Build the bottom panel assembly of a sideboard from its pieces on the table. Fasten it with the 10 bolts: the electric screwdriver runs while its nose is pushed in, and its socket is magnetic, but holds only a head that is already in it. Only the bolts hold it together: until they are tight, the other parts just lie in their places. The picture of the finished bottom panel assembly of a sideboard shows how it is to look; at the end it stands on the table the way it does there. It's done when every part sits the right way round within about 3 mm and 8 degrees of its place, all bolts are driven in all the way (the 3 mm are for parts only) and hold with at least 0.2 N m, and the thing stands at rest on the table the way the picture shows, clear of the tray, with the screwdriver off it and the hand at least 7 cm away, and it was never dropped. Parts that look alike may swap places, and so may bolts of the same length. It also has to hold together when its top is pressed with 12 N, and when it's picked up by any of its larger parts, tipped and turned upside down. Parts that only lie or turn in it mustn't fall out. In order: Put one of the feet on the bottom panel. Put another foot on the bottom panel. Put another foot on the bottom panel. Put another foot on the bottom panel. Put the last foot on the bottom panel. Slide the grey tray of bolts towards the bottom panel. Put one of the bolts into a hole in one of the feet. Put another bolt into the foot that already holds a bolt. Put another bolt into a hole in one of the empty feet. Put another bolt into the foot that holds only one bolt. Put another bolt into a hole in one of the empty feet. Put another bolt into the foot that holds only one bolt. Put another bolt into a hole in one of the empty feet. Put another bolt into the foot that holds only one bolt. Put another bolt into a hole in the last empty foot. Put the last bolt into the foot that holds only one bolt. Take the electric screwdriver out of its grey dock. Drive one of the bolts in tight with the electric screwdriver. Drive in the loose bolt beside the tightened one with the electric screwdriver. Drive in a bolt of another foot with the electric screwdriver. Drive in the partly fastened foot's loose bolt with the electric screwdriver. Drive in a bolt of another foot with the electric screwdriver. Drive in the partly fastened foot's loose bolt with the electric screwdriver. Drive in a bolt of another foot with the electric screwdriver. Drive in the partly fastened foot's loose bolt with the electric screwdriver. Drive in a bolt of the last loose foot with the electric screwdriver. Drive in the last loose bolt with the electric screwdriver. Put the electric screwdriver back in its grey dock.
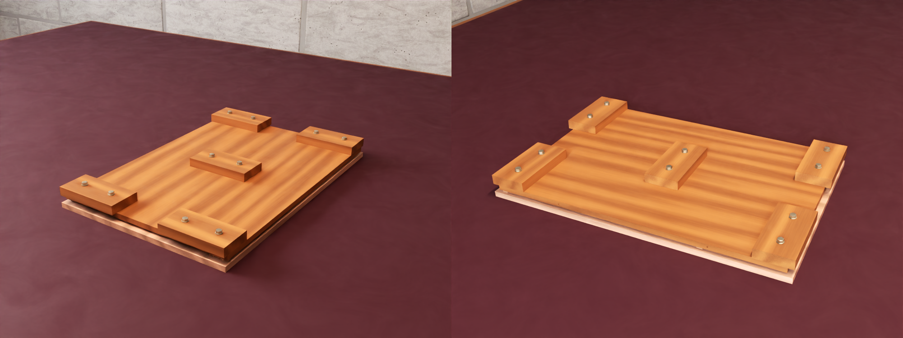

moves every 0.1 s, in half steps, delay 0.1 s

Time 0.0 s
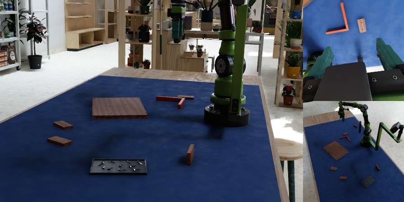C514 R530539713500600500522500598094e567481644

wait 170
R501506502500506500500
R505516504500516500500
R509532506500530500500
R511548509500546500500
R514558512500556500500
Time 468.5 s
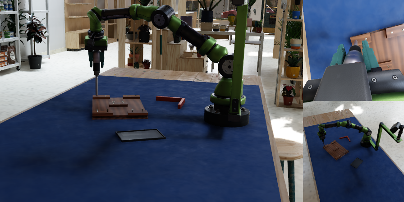C514 R442572698498596528600500506037e512515646

R500514500
hold
hold
hold
hold
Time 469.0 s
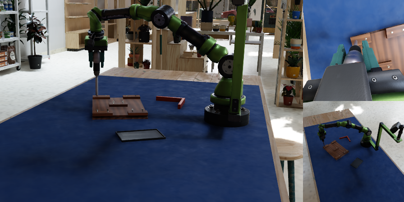C514 R442572699498596528600501506037e512515646

R499514498
hold
hold
R500514500
hold
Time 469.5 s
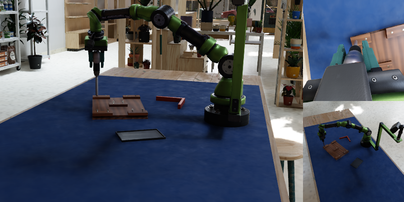C514 R442572698498596528600501506037e512515646

R500516500
hold
R499514498
hold
hold
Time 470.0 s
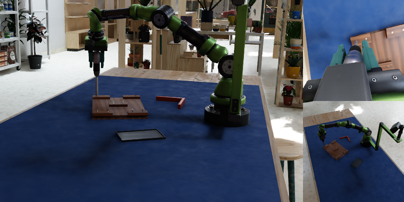C514 R442572698498596528600501506037e512515646

R500514500
hold
hold
hold
R499514498
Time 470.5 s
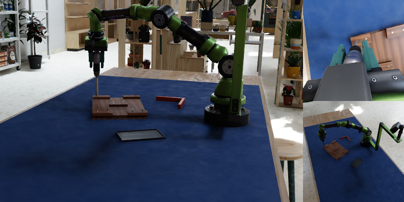C514 R442573699498596528600501506037e512515646

hold
R500514500
hold
R500516500
hold
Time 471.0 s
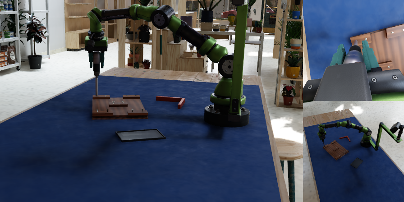C514 R442573699498596528600501506037e512515646

R499514498
hold
hold
R500514500
hold
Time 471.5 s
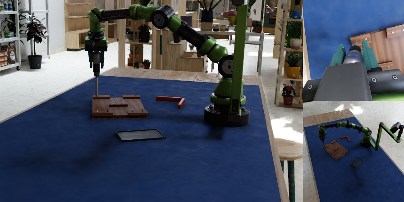C514 R442573699498596528600501506037e512515646

hold
hold
R499514498
hold
R500516500
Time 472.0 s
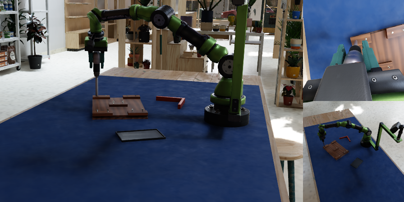C514 R442573699498596528600500506037e512515646

hold
R500514500
hold
hold
R499514498
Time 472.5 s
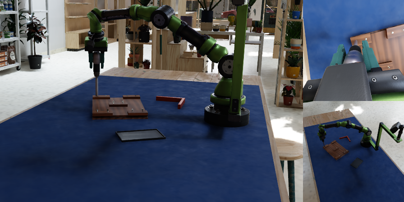C514 R442573699498596528600501506037e512515646

hold
hold
R500516500
hold
R500514500
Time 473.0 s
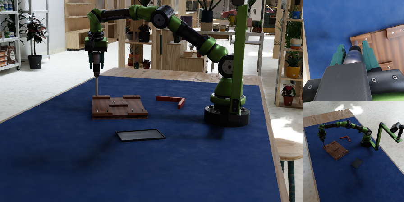C514 R442573699498596528600501506037e512515646

hold
hold
hold
hold
hold
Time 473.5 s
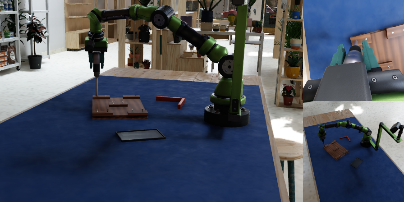C514 R442573699498596528600501506037e512515646

hold
hold
hold
hold
hold
hold
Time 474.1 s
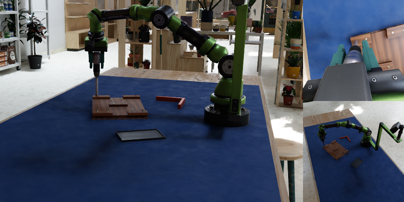C514 R442573699498596528600501506037e512515646

hold
hold
hold
hold
hold
hold
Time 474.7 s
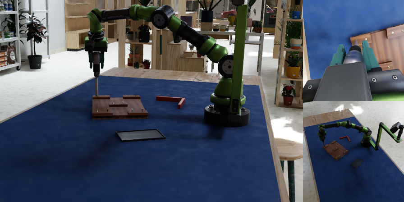C514 R442573699498596528600501506037e512515646

hold
hold
hold
hold
hold
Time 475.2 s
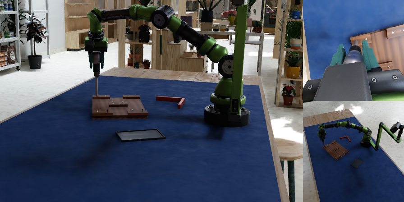C514 R442573699498596528600501506037e512515646

hold
hold
hold
hold
hold
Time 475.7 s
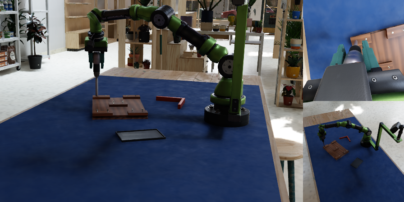C514 R442573699498596528600501506037e512515646

hold
hold
hold
hold
hold
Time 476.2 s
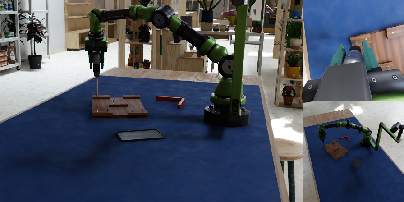C514 R442573699498596528600501506037e512515646

hold
hold
hold
hold
hold
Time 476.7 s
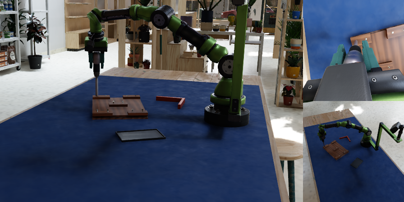C514 R442573699498596528600501506037e512515646

hold
hold
hold
hold
hold
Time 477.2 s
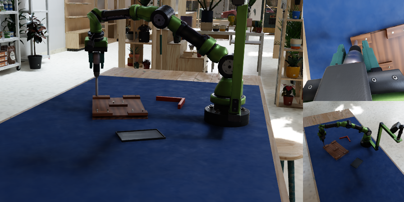C514 R442573699498596528600501506037e512515646

hold
hold
hold
hold
R500510500
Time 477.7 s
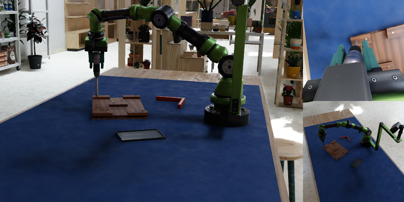C514 R442573699498596528600501506037e512515646

R500502500
R507496500499500506500
R521500502498500518500
R533506501500500527500
R536508499499500530500
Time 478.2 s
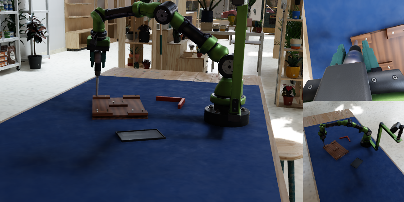C514 R445572699488596527599511506037e520504643

R536510499499500530500
R534510500498500528500
R533512501498500528500
R532516500498500528500
R524510500498500521500
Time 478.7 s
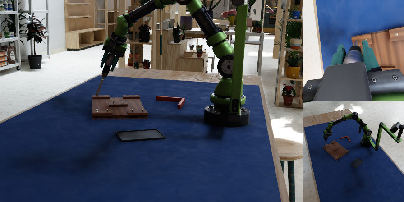C514 R455575699459587526591541506037e537491644

R513494501499500508500
R500482500499500498500
R496474501500500493500
R491474501500500486500
R484476502501498477500
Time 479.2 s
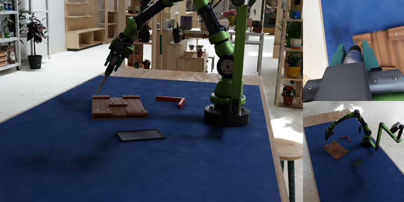C514 R457572699456586525590544505037e538490643

R480480500502500469500
R478484501503500466500
R478488501503500466500
R480492500501500467500
R482494498501500470500
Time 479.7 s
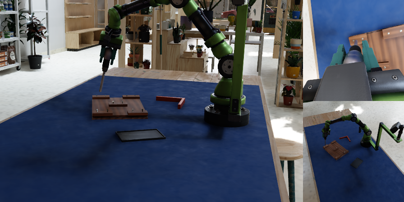C514 R451567699484595527599515506037e523501643

R486498498500500480500
R492500499500500490500
R496498501499500496500
hold
hold
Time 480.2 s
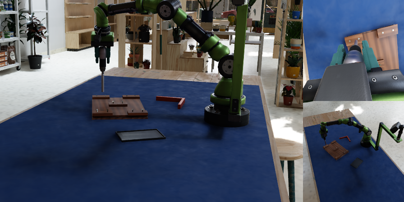C514 R449567699498596528600501506037e517507644

hold
hold
hold
hold
hold
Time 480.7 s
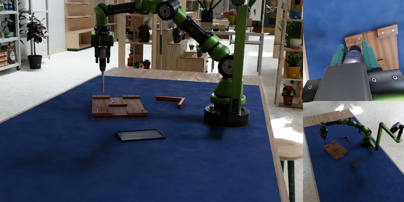C514 R449567699498596527600501506037e517507644

hold
hold
hold
hold
hold
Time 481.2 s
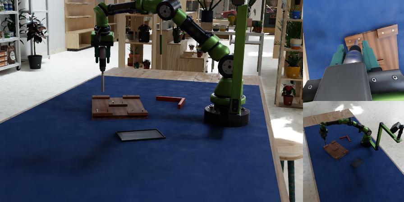C514 R449567699498596527600501506037e517507644

hold
hold
hold
hold
hold
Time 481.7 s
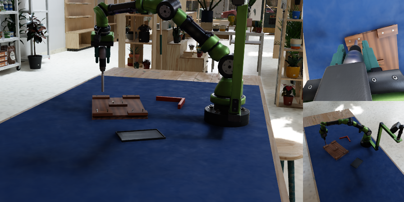C514 R449567699498596527600501506037e517507644

hold
R506500501
R512504503
R513508505
R510510503
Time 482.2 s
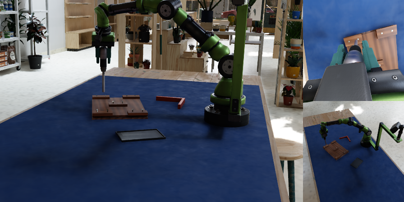C514 R450568700497596528600501506037e518506644

R506510501
R503510500
R500508500
R500508500
R500506500
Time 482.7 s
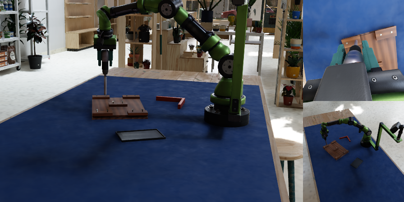C514 R451571700497596528600501506037e519506644

R500506500
R500506500
R500510500
R500512500
R500514500
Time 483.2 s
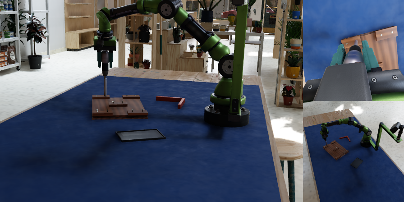C514 R451572700498596527600501506037e518506644

hold
hold
R502510499
hold
R500510500
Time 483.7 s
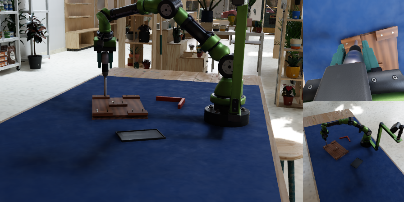C514 R451573700497596528600501506037e518506644

hold
hold
hold
hold
hold
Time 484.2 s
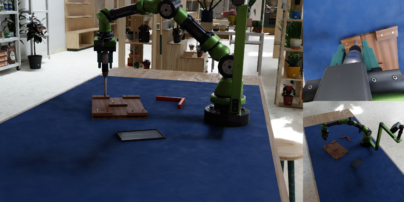C514 R451573700498596527600501506037e518506644

hold
hold
hold
hold
hold
